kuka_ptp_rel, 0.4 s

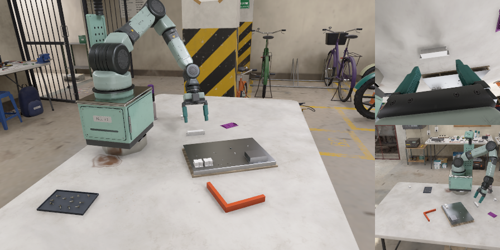R joints -85 59 -39 122 28 23 93, 283 185 836, 20 -40 -89, 89 46 -1, 88. Camera 550 -932 1271, -25 89 -37, 97 26 -2

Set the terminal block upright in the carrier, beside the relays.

PTP_REL {A1 -1.05, A2 5.25, A3 1.04, A4 -3.22, A5 1.86, A6 1.13, A7 4.29}
